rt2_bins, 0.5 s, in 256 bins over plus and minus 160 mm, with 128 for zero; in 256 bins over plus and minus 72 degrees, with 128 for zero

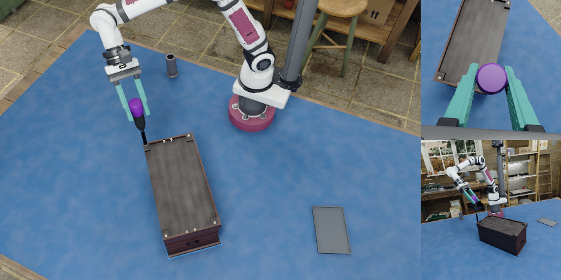R 369 -202 317, 41 48 -78, 76 -64 1, 35. Camera 835 221 1068, -51 -24 -82, -42 91 0

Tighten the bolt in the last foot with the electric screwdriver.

0 127 128 127 128 128 128 177
